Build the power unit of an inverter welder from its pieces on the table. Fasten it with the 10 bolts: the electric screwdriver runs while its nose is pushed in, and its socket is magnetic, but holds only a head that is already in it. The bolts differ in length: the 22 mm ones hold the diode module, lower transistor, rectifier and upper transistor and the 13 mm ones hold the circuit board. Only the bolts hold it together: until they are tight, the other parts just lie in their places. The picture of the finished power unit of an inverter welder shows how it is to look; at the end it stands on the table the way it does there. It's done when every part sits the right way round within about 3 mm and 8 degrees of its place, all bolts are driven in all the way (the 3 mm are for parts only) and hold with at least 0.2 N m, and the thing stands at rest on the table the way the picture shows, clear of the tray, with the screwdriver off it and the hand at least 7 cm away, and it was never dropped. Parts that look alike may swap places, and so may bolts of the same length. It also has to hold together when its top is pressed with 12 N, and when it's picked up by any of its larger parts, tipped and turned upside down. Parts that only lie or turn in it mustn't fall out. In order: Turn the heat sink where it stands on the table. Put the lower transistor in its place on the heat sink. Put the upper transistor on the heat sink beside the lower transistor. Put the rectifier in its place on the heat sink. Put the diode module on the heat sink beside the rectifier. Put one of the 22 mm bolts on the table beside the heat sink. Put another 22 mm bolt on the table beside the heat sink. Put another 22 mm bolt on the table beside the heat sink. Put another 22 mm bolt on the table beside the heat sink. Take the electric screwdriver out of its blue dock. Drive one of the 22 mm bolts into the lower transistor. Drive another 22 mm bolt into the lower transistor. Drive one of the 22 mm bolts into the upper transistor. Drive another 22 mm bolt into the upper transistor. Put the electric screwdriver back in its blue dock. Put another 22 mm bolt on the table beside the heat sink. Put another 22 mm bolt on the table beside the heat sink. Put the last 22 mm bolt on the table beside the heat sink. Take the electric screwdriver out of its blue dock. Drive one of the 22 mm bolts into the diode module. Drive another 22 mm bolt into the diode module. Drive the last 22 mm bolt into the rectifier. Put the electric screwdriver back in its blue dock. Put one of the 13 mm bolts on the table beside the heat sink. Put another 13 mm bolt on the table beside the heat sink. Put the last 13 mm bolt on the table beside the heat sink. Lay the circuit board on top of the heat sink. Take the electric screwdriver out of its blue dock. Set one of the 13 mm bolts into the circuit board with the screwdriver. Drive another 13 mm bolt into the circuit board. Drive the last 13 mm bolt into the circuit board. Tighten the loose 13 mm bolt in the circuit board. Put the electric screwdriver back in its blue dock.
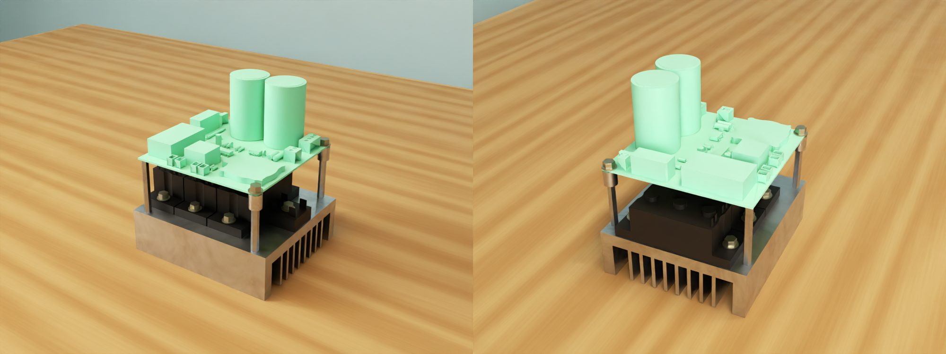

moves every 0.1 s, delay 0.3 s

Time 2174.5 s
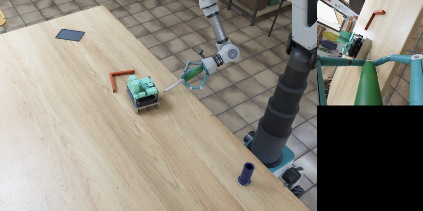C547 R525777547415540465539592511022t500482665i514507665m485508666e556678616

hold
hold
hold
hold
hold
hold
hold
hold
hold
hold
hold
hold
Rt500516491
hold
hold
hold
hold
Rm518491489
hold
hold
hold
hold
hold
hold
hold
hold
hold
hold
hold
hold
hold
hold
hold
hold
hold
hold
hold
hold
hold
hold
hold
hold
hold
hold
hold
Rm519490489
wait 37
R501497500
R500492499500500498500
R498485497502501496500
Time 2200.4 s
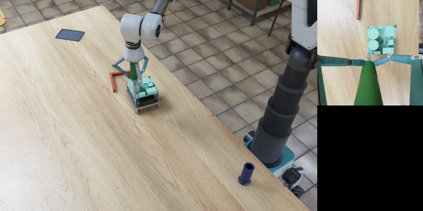C547 R476745509499600500598501481021t500482665i514507665m485508666e529658582

hold
hold
Rt500517489
hold
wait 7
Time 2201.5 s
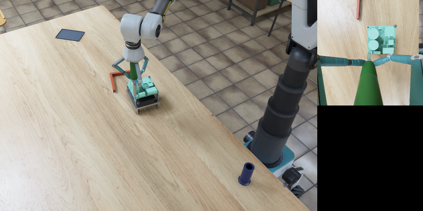C547 R476745509499600500598501481021t500482665i514507665m485508666e529658582

hold
hold
hold
hold
Rm519490487
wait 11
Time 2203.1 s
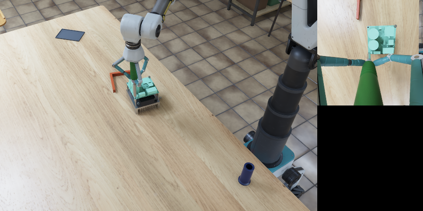C547 R476745509499600500598501481021t500482665i514507665m485508666e529658582

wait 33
R502499500
R502500500
R502500500
R502500500
R502500500
R502501500
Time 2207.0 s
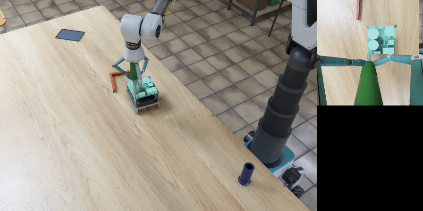C547 R476746509499600500598501481021t500482665i514507665m485508666e529658582

R502501499
R502501499
R502500499
hold
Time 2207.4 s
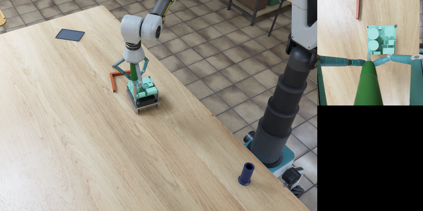C547 R476747509499600500598501481021t500482665i514507665m485508666e529659582

hold
hold
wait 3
R502499500
hold
